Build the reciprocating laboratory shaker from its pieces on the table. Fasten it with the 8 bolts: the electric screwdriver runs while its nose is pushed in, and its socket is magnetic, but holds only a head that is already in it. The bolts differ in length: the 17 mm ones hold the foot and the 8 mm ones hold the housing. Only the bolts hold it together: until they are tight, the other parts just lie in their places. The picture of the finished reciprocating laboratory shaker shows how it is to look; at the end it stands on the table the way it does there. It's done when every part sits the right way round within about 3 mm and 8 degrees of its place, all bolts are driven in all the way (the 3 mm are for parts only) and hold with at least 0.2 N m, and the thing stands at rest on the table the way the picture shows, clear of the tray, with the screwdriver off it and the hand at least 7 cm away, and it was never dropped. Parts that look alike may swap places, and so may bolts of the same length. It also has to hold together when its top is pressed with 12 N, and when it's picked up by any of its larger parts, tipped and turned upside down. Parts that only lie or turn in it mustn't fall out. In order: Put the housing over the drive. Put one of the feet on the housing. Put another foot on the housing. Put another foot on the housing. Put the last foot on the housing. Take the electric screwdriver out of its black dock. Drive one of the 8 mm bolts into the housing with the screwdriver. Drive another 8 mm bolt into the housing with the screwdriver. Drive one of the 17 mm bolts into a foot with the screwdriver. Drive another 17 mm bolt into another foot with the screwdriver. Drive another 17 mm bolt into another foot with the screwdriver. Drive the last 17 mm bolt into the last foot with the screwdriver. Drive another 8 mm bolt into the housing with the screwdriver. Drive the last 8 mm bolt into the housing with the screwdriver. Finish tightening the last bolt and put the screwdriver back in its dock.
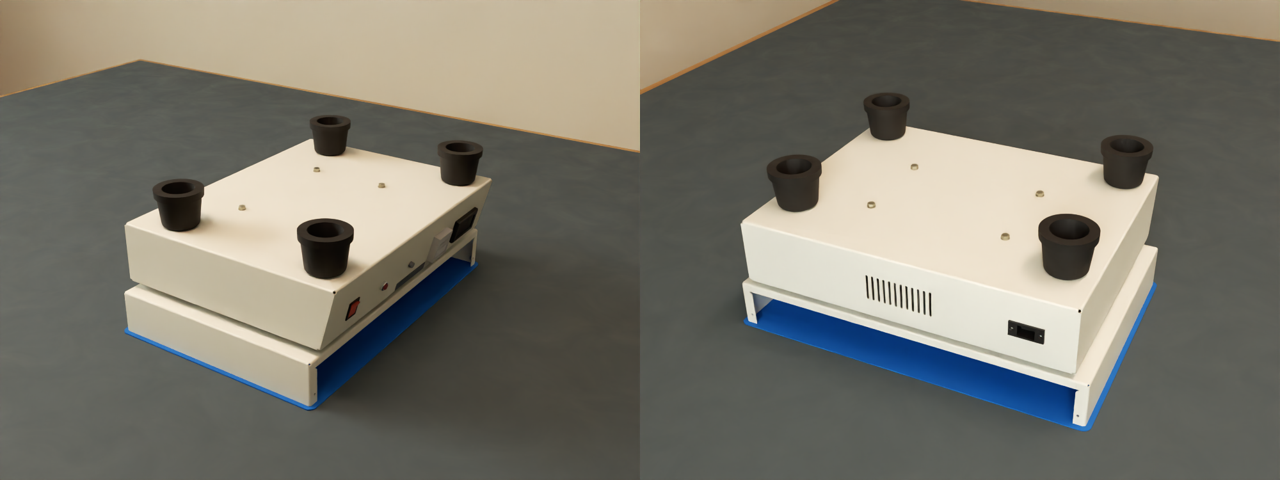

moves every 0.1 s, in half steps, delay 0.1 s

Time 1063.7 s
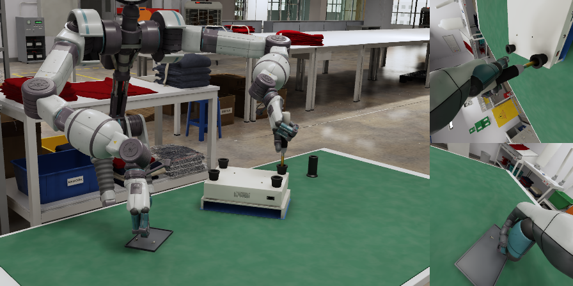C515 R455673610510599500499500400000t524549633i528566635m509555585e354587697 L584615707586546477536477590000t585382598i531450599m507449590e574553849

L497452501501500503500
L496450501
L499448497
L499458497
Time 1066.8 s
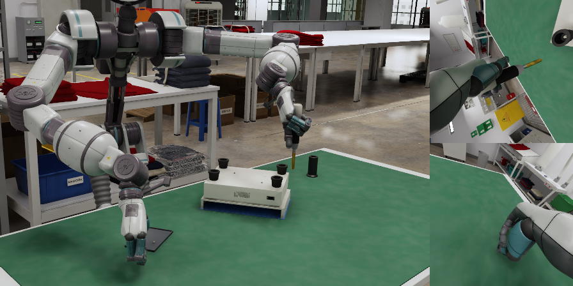C515 R458673570511599500499500400000t524549633i528566635m509555585e357587656 L587602666586546477537477590000t585382598i531450599m507449590e577548810

hold
hold
hold
hold
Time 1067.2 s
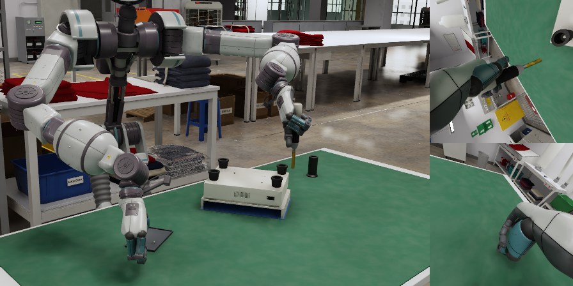C515 R458673570511599500499500400000t524549633i528566635m509555585e357587656 L587602666586546477537477590000t585382598i531450599m507449590e577548810

hold
hold
hold
hold
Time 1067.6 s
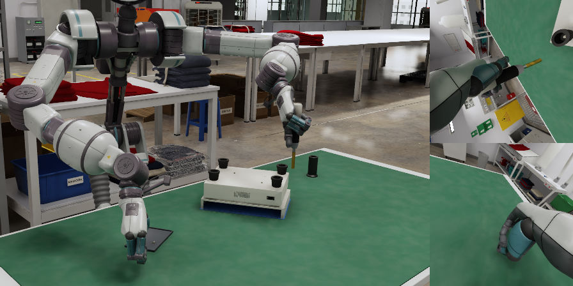C515 R458673570511599500499500400000t524549633i528566635m509555585e357587656 L587602666586546477537477590000t585382598i531450599m507449590e577548810

hold
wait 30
R499498502500496500500t501500500i500501500m500500502
R501498504500490500500t500497500i499504500m500500503
R501500509500480500500t500496500i499506500
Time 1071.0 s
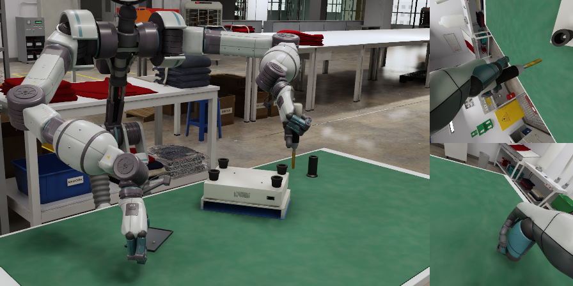C515 R458673570510599500502500400000t524548633i527567635m509555586e357587656 L587602666586546477537477590000t585382598i531450599m507449590e577548810

R502500511498472499500t500496500m500500503
R501500515498466499500
R501498517500462500500m499500503
R502500518501460498500m499500503
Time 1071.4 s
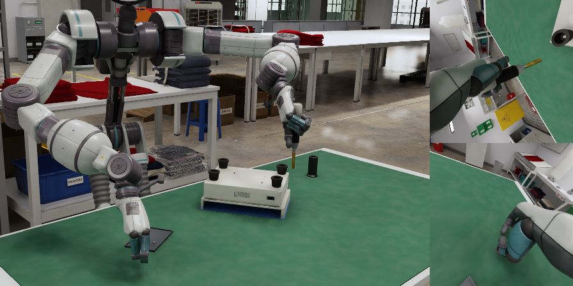C515 R459673574509600502528499404000t524544633i527572635m509555590e352586656 L587601666586546477537477590000t585382598i531450599m507449590e577548810

R503500516501460498500e478484497
R501502515501460498500m500500502
R503498516499458497500m500500502
R503498516499458497500
